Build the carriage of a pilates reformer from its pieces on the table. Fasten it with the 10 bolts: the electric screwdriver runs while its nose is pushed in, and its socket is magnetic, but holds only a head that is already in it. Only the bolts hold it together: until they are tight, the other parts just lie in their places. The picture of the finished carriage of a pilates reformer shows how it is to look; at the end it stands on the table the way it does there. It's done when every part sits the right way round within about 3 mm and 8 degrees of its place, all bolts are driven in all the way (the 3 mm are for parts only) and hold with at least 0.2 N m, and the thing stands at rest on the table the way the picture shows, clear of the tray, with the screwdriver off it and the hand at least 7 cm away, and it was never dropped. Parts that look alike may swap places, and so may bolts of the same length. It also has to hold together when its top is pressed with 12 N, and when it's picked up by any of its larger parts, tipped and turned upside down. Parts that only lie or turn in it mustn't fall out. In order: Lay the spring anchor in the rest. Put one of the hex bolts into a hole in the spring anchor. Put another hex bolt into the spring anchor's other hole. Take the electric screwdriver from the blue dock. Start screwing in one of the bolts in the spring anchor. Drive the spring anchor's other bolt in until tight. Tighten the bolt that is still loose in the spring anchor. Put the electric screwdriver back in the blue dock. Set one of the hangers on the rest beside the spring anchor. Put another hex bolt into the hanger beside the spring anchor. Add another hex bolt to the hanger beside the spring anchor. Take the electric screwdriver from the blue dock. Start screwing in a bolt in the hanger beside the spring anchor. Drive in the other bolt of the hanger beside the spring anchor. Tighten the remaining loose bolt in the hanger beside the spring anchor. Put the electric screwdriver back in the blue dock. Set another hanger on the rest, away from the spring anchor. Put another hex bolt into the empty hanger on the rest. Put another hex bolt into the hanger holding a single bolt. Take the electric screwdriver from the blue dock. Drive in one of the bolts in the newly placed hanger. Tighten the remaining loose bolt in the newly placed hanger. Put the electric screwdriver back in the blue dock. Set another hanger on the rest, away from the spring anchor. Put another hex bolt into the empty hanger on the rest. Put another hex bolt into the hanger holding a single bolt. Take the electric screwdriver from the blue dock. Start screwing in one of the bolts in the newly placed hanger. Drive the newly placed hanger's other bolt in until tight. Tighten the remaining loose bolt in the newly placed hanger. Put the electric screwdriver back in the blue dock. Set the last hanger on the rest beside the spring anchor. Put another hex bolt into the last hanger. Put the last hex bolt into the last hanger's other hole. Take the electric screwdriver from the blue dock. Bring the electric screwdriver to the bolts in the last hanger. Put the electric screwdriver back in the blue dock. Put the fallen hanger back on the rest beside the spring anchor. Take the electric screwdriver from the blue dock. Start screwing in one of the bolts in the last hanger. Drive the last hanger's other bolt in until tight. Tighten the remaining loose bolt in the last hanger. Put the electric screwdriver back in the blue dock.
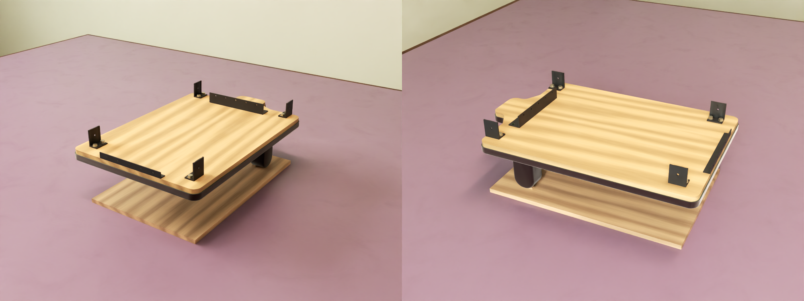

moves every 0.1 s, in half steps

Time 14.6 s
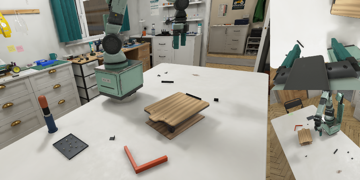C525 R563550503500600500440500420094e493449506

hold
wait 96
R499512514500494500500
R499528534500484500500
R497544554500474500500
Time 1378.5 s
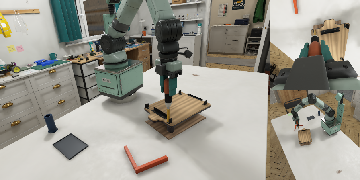C525 R526574400500600500446500584034e509468464

hold
hold
hold
hold
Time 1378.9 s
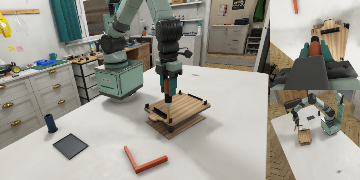C525 R526574400500600500446500584034e509468464

hold
R500504500
R500512500
R500514500
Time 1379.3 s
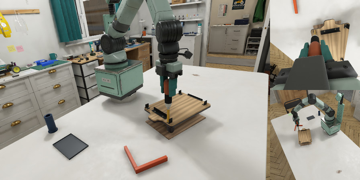C525 R526575400500600500446500584034e509469464

hold
R500502500
R500494502
R500494500
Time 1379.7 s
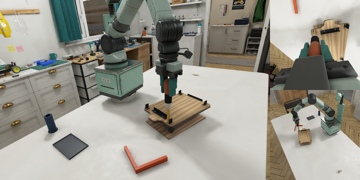C525 R526574400500600500446500584034e509469464

R500496500
R500496500
hold
hold
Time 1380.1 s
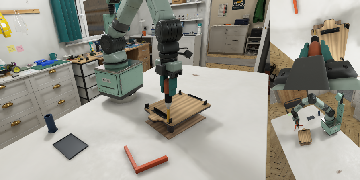C525 R526574400500600500446500584034e509468464

hold
hold
hold
hold
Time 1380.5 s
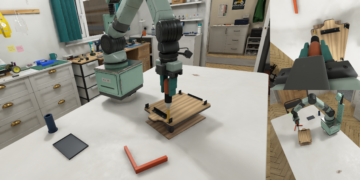C525 R526574400500600500446500584034e509468464

hold
hold
hold
hold
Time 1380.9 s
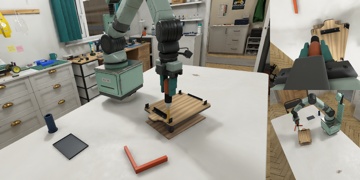C525 R526574400500600500446500584034e509468464

hold
hold
hold
hold
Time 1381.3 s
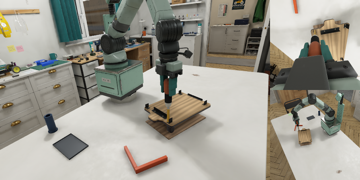C525 R526574400500600500446500584034e509468464

hold
hold
R500502500
R500510500
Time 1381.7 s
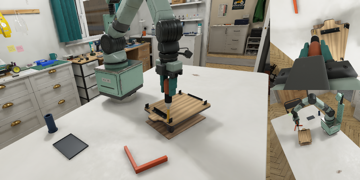C525 R526574400500600500446500584034e509468464

R500514500
hold
R500504502
R500496502
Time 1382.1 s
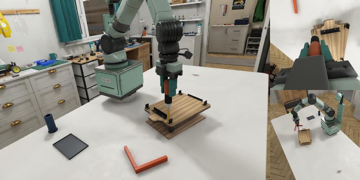C525 R526575400500600500446500584034e509469464

R500492500
hold
R500494500
hold
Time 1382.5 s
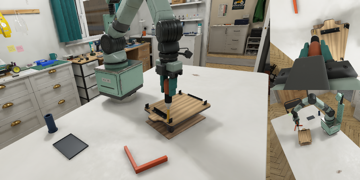C525 R526574400500600500446500584034e509468464

R500496500
hold
hold
hold
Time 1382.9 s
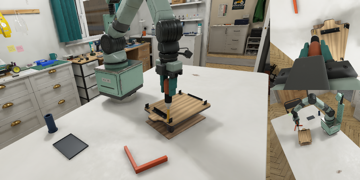C525 R526574400500600500446500584034e509468464

hold
hold
hold
hold
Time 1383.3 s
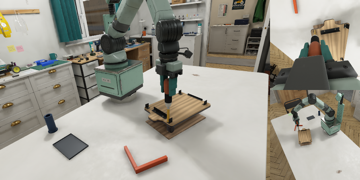C525 R526574400500600500446500584034e509468464

hold
hold
hold
hold
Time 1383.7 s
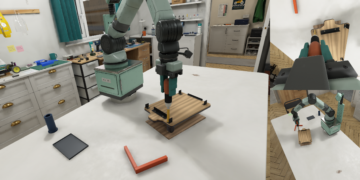C525 R526574400500600500446500584034e509468464

hold
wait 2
R500500500
R500508500
R500514500
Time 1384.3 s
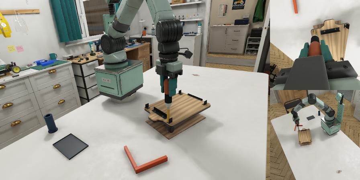C525 R526574400500600500446500584034e509468464

hold
hold
hold
hold
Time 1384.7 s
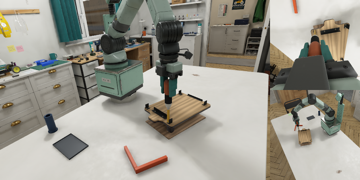C525 R526575400500600501446499584034e509469463

R500498500
R500492500
R500494502
R500494500
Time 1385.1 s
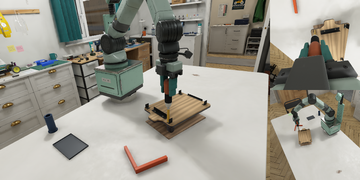C525 R526574400500600500446500584034e509468464

hold
hold
hold
hold
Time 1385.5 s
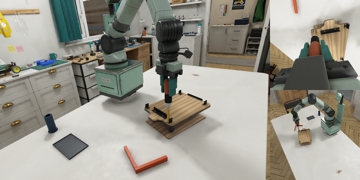C525 R526574400500600500446500584034e509468464

hold
hold
hold
hold
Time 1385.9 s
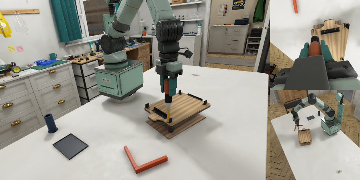C525 R526574400500600501446500584034e509468464

hold
hold
hold
hold
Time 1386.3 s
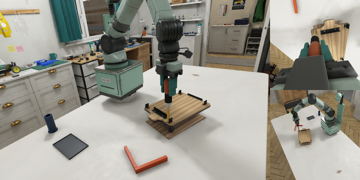C525 R526574400500600501446500584034e509468464

hold
hold
hold
hold
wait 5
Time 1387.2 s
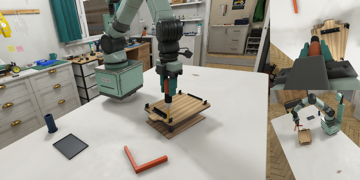C525 R526574400500600501446500584034e509468464

hold
hold
hold
hold
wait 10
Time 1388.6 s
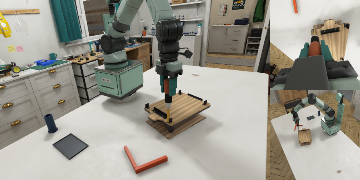C525 R526574400500600501446500584034e509468464

hold
R500496500
R500496500498496500500
R500494500498494500500
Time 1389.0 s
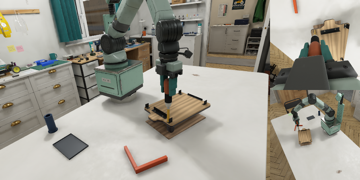C525 R526574400500600500445500584034e509468464

hold
R500494500500500500500
R500496500500504500500
hold
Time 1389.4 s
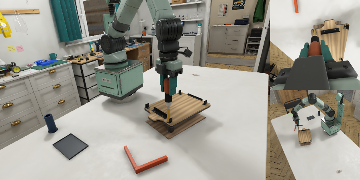C525 R526573400500600500444500583034e508468464

R500500500500504500500
hold
R500498500500500500500
hold
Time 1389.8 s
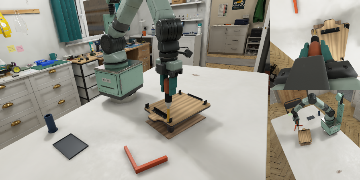C525 R526574400500600500446500584034e509468464

R500498500
hold
hold
hold
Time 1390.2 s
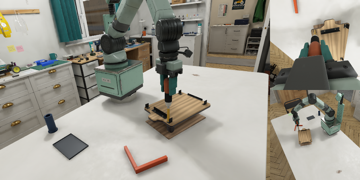C525 R526573400500600500445500584034e509468464

hold
hold
R500496500
R500488500
R500484502
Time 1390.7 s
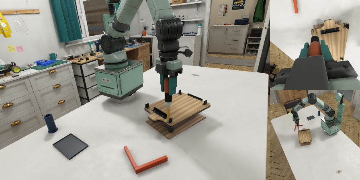C525 R526573400500600500445500584034e508468465

R499490512
R498498520
hold
hold
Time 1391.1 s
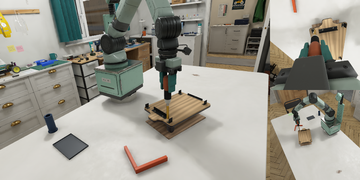C525 R526572403500600500445500584034e508466467

hold
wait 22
R504498500
R510500499
R514502497
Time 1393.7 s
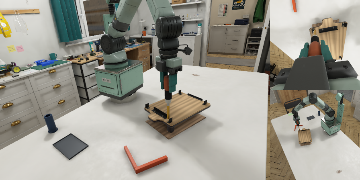C525 R527572402500600500445500584034e508466467

R514504497
R510504497
R504504498
hold
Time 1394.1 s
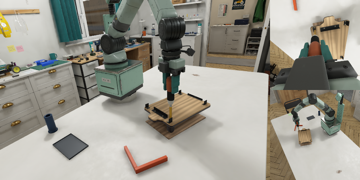C525 R529573402500600500445500584034e510468466

R500502500
hold
R500502500
hold
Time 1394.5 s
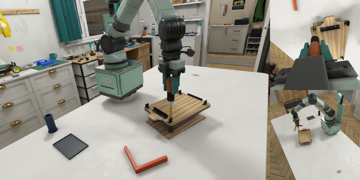C525 R529574402500600500445500584034e510468466

hold
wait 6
R500502500
R498504500
R498508500
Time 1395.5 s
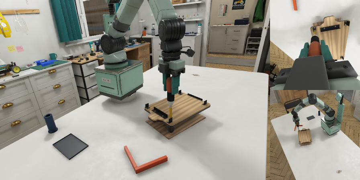C525 R529574402500600500445500584034e510468466

R500510500
R500510502
hold
R498502502
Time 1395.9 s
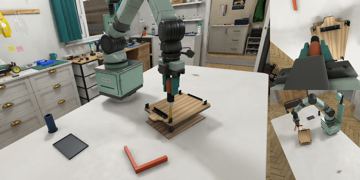C525 R529574402500600500445500584034e510468465

R500496500
R500496500
R500496500
hold
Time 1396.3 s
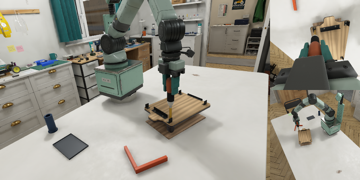C525 R529574402500600500445500584034e510468466

hold
hold
hold
hold
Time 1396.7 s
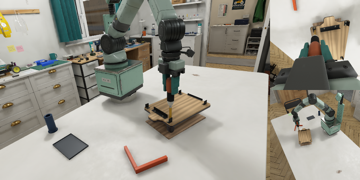C525 R529574402500600500445500584034e510468466

hold
hold
hold
hold
hold
hold
R500500500
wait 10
R500500500
R500506500
R500512500
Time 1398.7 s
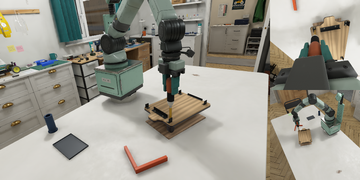C525 R529574402500600500445500584034e510468465

R500514500
hold
R500500500
R500492500
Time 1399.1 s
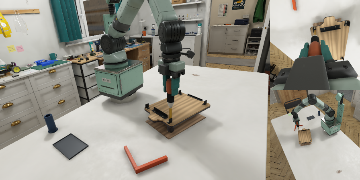C525 R529575402500600500445500584034e510468465

R500492500
hold
hold
hold
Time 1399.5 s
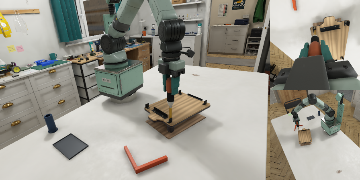C525 R529574402500600500445500584034e510468465

R500496500
hold
hold
hold
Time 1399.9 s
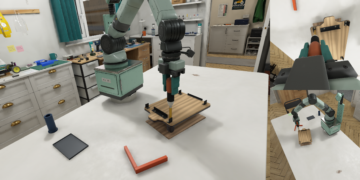C525 R529574402500600500445500584034e510468466

hold
hold
hold
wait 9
R500504500
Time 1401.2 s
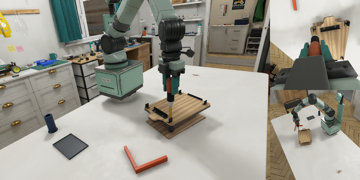C525 R529574402500600500445500584034e510468466

R500512500
R500514500
hold
hold
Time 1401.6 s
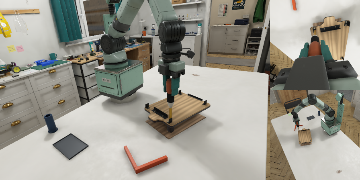C525 R529575402500600501445500584034e510469465

hold
R498500500
R498494500
R498492500
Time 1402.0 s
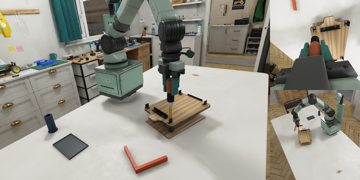C525 R529575402500600500445500584034e510468465

R500494500
hold
hold
hold
